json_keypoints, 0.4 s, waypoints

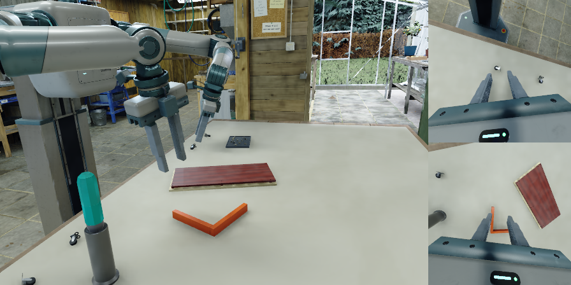R 566 -320 912, 3 21 -98, 40 89 20, 44. L 423 179 817, -38 7 -92, -36 91 22, 44. Base. Camera 882 -897 1156, -33 89 -30, 94 33 -5
{"right": {"points": [562.2, -345.1, 1029.0, 553.0, -348.9, 905.2, 578.6, -291.6, 918.2]}, "left": {"points": [468.4, 170.7, 927.6, 411.6, 208.6, 823.8, 434.9, 150.3, 809.7]}, "base": [0.0, 0.0, 0.000]}

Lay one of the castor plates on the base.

{"right": {"points": [562.4, -345.1, 1029.1, 553.2, -348.8, 905.3, 578.9, -291.6, 918.3]}, "left": {"points": [465.7, 172.2, 919.2, 408.9, 210.0, 815.3, 432.2, 151.7, 801.3]}, "base": [0.0, 0.1, 0.000]}
